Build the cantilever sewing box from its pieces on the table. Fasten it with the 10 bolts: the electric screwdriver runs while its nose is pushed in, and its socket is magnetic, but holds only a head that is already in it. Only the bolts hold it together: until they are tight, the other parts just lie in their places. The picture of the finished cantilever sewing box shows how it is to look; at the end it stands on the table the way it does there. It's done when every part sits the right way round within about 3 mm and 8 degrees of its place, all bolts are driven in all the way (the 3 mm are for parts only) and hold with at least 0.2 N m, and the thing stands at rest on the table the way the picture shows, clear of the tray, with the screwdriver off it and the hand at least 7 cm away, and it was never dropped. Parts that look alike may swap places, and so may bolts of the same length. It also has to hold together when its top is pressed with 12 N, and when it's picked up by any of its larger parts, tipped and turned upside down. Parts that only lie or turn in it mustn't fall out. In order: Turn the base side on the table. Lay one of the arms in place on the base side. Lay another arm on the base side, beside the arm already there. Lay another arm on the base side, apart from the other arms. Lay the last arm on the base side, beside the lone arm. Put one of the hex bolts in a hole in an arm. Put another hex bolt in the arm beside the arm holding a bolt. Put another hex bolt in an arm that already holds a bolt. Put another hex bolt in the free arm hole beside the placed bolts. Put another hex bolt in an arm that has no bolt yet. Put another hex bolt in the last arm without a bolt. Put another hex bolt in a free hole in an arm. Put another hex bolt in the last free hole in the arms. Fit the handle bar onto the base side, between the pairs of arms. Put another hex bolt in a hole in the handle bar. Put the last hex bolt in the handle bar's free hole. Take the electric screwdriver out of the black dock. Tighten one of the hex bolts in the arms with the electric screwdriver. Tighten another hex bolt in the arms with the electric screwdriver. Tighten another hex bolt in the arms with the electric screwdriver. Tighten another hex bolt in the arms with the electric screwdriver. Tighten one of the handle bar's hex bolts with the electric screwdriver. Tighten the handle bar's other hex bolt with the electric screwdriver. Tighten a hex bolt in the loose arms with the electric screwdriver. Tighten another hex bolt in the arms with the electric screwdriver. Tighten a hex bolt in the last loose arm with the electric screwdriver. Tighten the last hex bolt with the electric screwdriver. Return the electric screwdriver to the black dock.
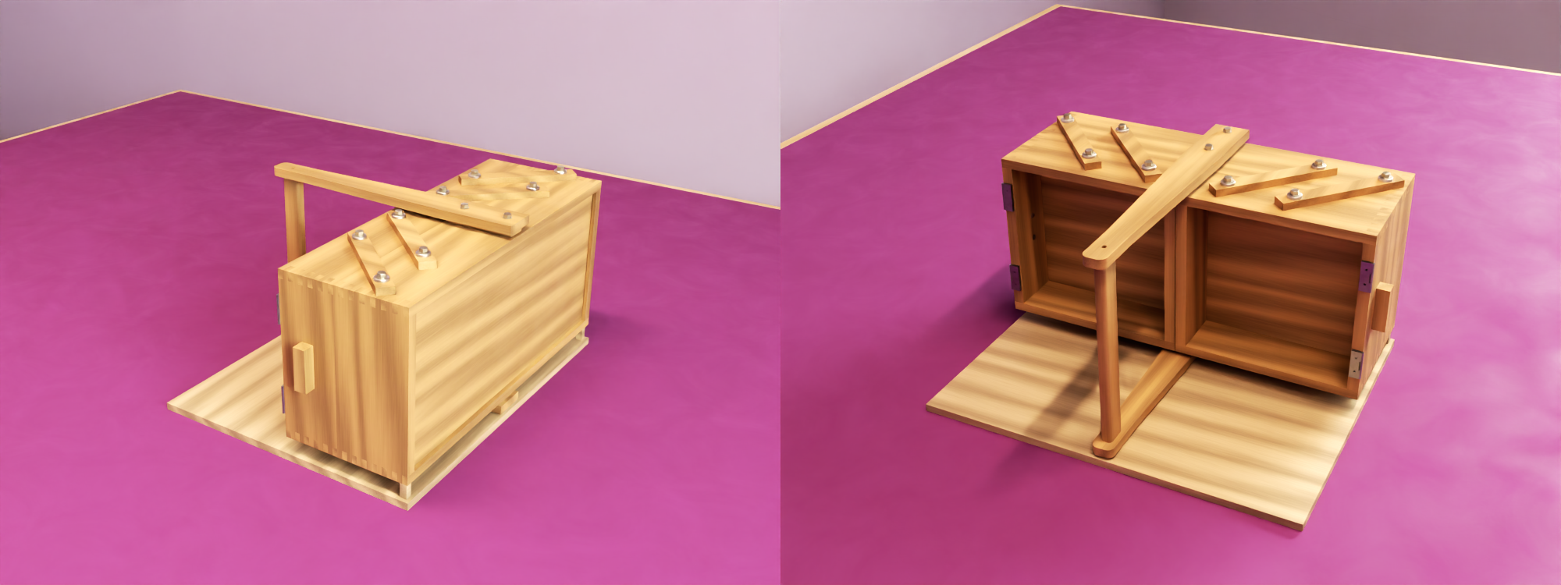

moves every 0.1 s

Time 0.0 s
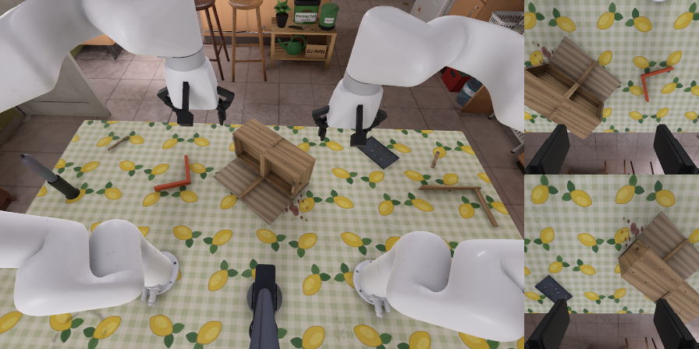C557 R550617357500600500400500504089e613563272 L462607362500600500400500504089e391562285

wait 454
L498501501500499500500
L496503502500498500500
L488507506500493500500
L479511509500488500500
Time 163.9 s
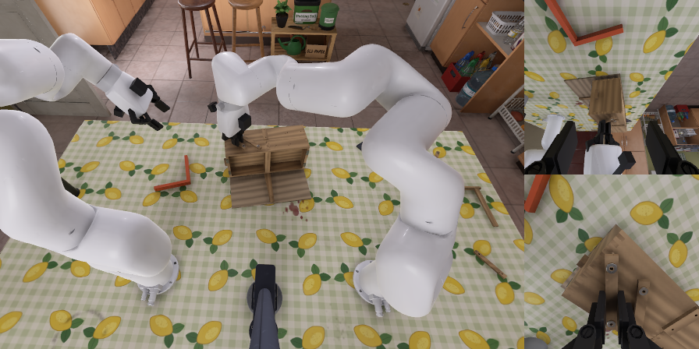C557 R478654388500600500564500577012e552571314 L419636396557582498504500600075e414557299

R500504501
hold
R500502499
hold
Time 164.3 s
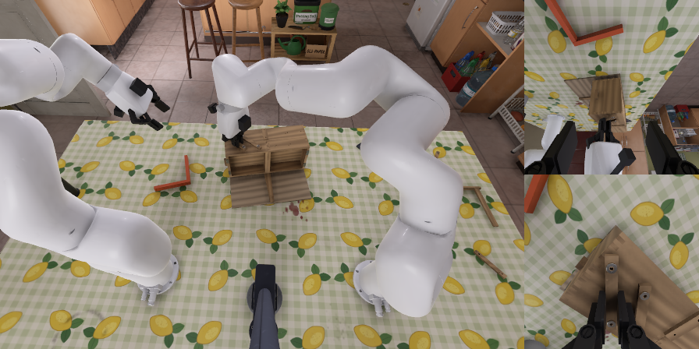C557 R478655388500600500564500577012e551571314 L419636396557582498504500600075e414557299

R500501499
R500501500
hold
hold
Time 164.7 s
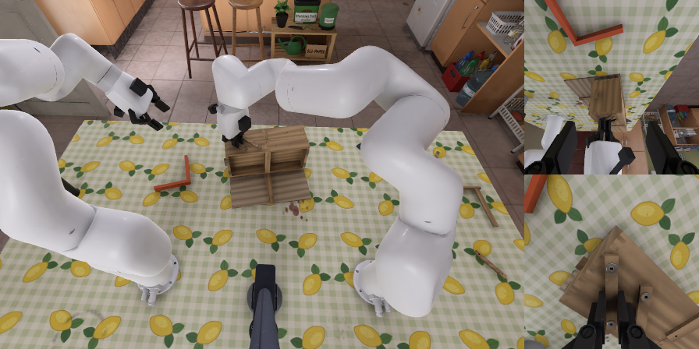C557 R478656388500600500564500577012e551571314 L419636396557582498504500600075e414557299

R500501500
R501501500
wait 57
R500501500500500500514
R500501500500500500510
hold
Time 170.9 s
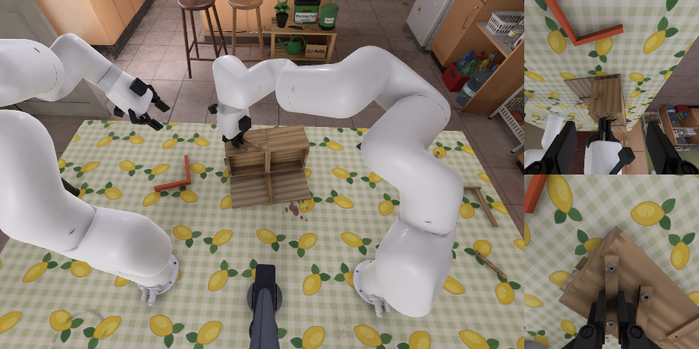C557 R478656388500600500564500577013e551571314 L419636396557582498504500600075e414557299

hold
hold
R499501499
hold
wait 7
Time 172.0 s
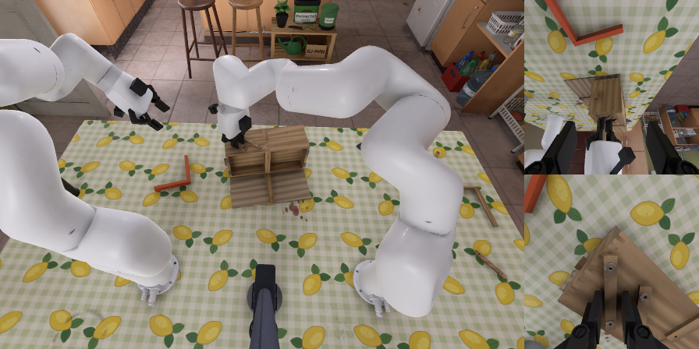C557 R478656388500600500564500577022e552571314 L419636396557582498504500600075e414557299

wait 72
R500499500
R500496500
R505487500500503500500
R511476500500506500500
R523472500500511500500
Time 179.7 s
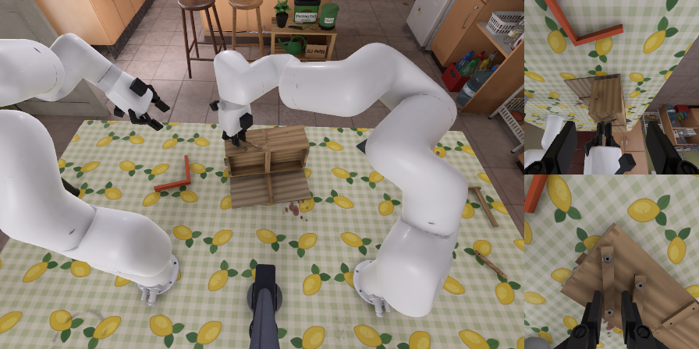C557 R479653387500600500566500575022e553569312 L419636396557582498504500600075e414557299

R534477497500516500500
R543484494500520500500
R546489491500522500500
R550496486499523500500
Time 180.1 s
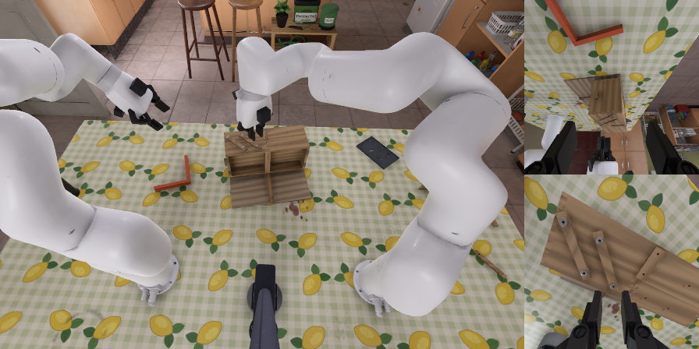C557 R496644385500600500584500554022e564562304 L419636396557582498504500600075e414557299

R552497484500523500508
R552497484500523500500
R552501480499523500500
R551501482500523500500
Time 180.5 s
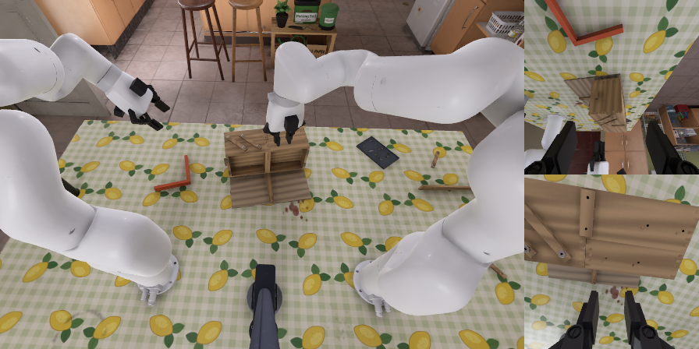C557 R518643378499600500597500523030e578557292 L419636396557582498504500600075e414557299

R550500482500522499500
R552500482499523499500e532500472
R550500482499523500500
R548500482500522500500
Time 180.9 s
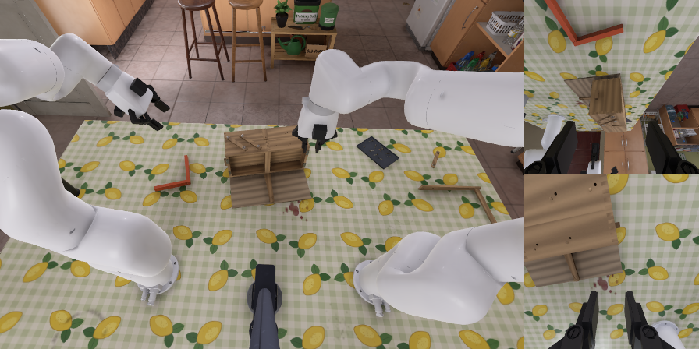C557 R537643371500600500600500494030e591557280 L419636396557582498504500600075e414557299

R547500482500522499500
R548500482500523499500
R548501481499522500500
R549500482499523500500
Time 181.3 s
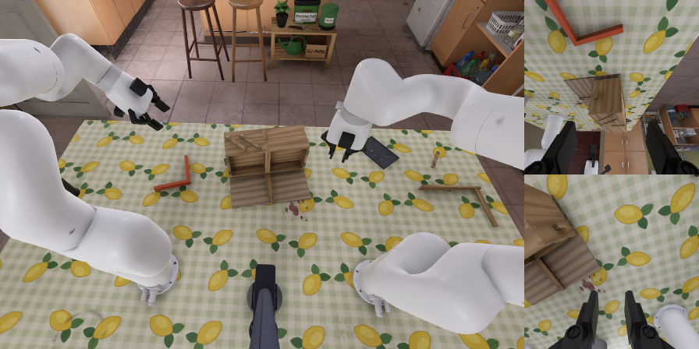C557 R559643362500600501591501458030e600560265 L419636396557582498504500600075e414557299

R549499483499523499500
R548500483500522499500
R549500482500523499500e502515468
R549500482499522499500
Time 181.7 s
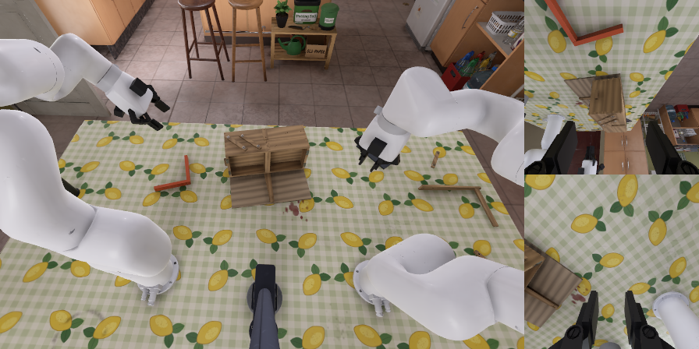C557 R580643355500600501572501430030e602566251 L419636396557582498504500600075e414557299

R550499482499522500500
R553500482500523500500
R551500484500522499500e487509482
R550501483499523499500
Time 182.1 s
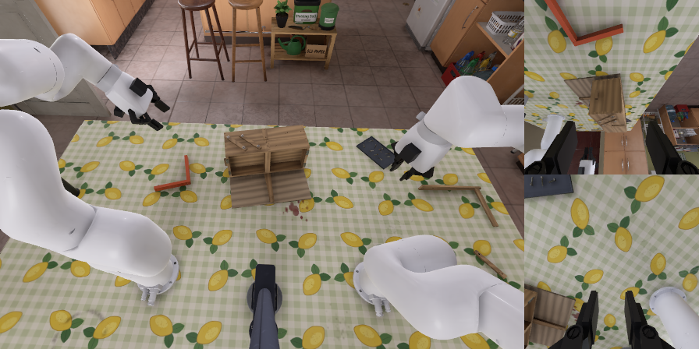C557 R602644347500600500546501411030e597571241 L419636396557582498504500600075e414557299

R547501482499523499500
R547503479500523499500
R547506476500522499500
R547510475500522499500e484502496
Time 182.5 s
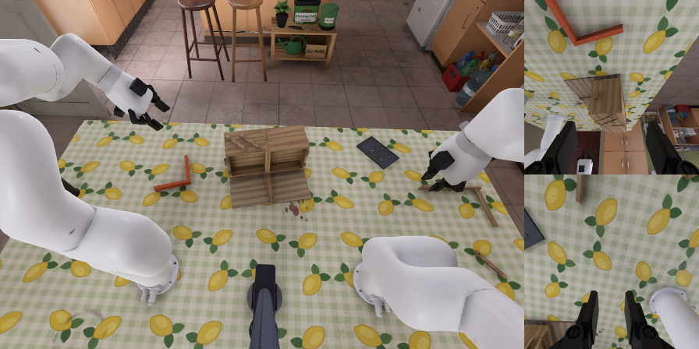C557 R621645338500600500514500401030e589573237 L419636396557582498504500600075e414557299

R545514475500523499500
R544518473500524500500
R540521471499522500500
R541522470500523499500
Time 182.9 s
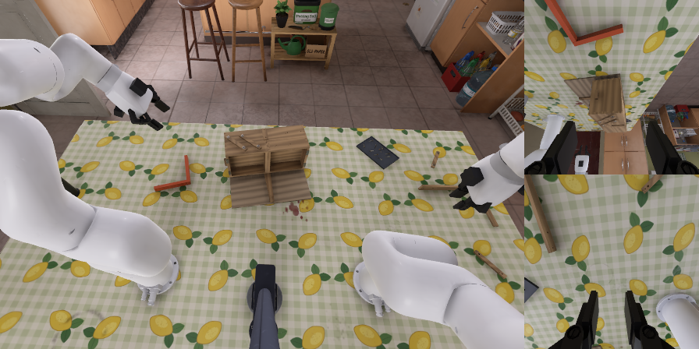C557 R640652327499600500481500402030e583571239 L419636396557582498504500600075e414557299

R539522472500522498500e493491512
R538523473500522499500
R536523473500522499500
R538523471500523499500
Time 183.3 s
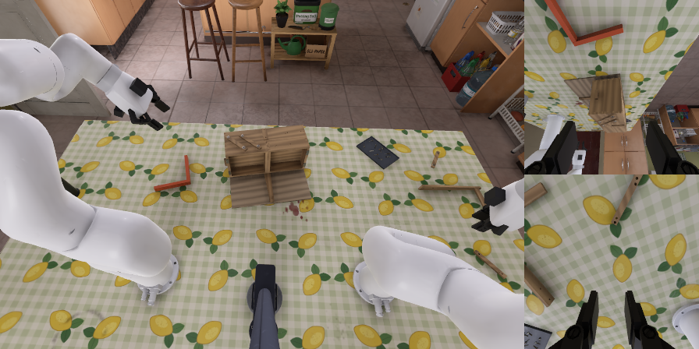C557 R653660316499600500454500411030e582566246 L419636396557582498504500600075e414557299

R539522470500523499500
R536527472500522499500e517486531
R531531476500521499500
R522534482500517499500
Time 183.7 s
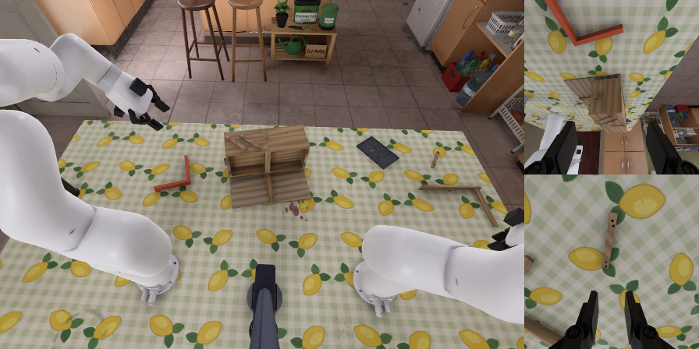C557 R669673303499600500426499433030e589560259 L419636396557582498504500600075e414557299

R517532488500513499500
R509522494500507499500
R506511498500503498500
R503505500
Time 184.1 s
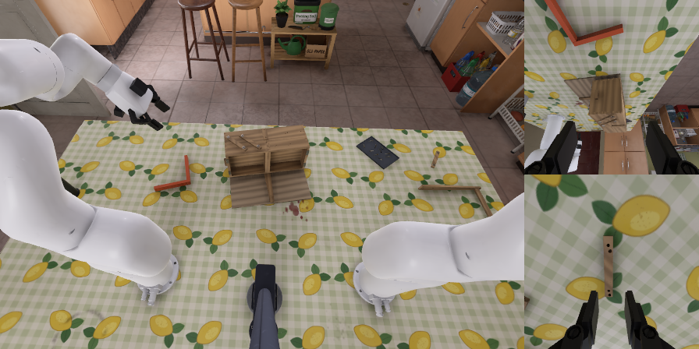C557 R674682299499600500417499444030e595558274 L419636396557582498504500600075e414557299

hold
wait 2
R500500501
hold
hold
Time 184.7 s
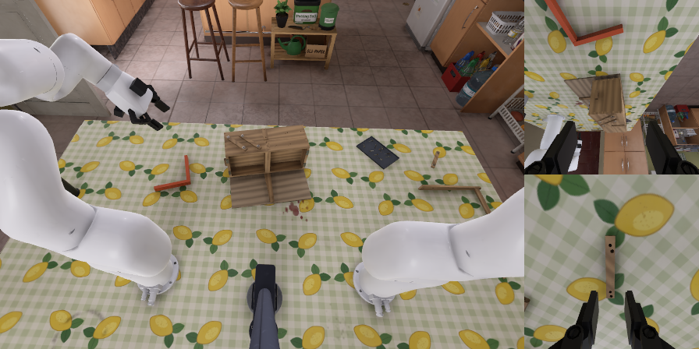C557 R674683300500600500418500443030e596558274 L419636396557582498504500600075e414557299

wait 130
R500500500500500500496
R500501500
R499502501
R497507504
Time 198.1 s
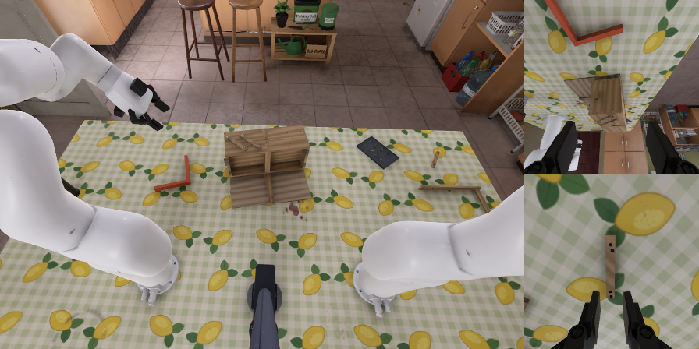C557 R674683300500600500418500443026e596558275 L419636396557582498504500600075e414557299

R497512506
R497515507
R499517504
R498520503
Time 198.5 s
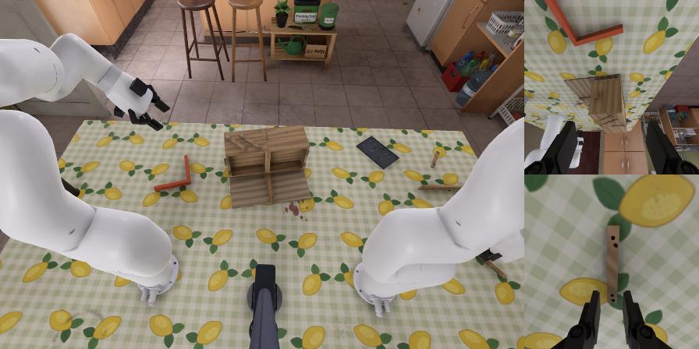C557 R673689303500600500418500443026e596558296 L419636396557582498504500600075e414557299

R499516499 L500500500
R500510502
R502504500500501499500
R500502501
